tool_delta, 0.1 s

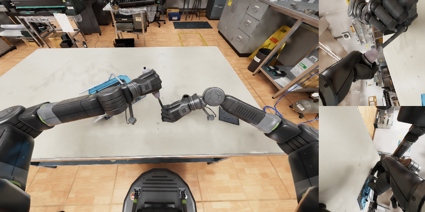R 19 429 275, -62 60 50, -63 0 -78, 0, tips 18 39 106, 19 52 107, 7 45 64, -10 42 57, -22 41 52. L -27 321 378, 3 41 91, -98 20 -5, 0, tips 35 -60 105, 19 -35 71, 6 -34 71, -9 -30 68, -21 -28 66. Base. Camera 1253, 0 81 59, 100 0 0

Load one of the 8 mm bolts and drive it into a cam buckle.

R500500500t500503498i500496498m500500500r500499501l500500500 L500500500500500500500t499497498i501488486m500490482r499488481l499488477 B500500500
